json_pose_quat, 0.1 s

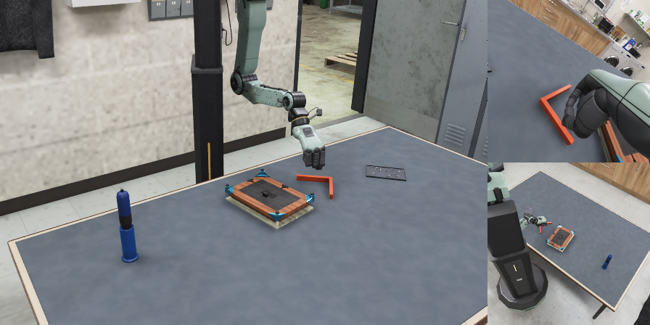R 268 -345 59, 9 -5 -100, 24 -97 7, 0, tips 22 47 128, 25 63 131, 8 52 85, -14 49 75. Base. Camera -108 -1847 836, 7 89 -44, 100 -7 1
{"arm": {"position": [0.268, -0.345, 0.059], "rotation": [0.029, 0.991, 0.124, 0.040], "gripper": 0.000, "thumb": [0.022, 0.047, 0.128], "index": [0.025, 0.063, 0.131], "middle": [0.008, 0.052, 0.085], "ring": [-0.014, 0.049, 0.075]}, "base": [0.000, 0.000, 0.000]}

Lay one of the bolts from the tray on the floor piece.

{"arm": {"position": [0.220, -0.359, 0.061], "rotation": [0.030, 0.996, 0.076, 0.034], "thumb": [0.022, 0.049, 0.128], "index": [0.025, 0.061, 0.130], "ring": [-0.014, 0.049, 0.074]}}
